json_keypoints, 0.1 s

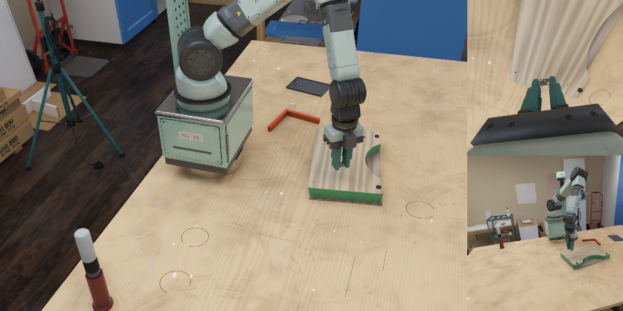R 404 -42 863, 0 0 -100, 80 60 0, 20. Camera 557 -1236 1749, -30 76 -58, 94 34 -5
{"arm": {"points": [404.0, -42.1, 982.6, 387.5, -53.8, 862.6, 419.8, -29.7, 862.5]}}

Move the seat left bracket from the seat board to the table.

{"arm": {"points": [403.0, -97.8, 969.6, 395.5, -105.6, 849.6, 409.9, -91.6, 849.5]}}
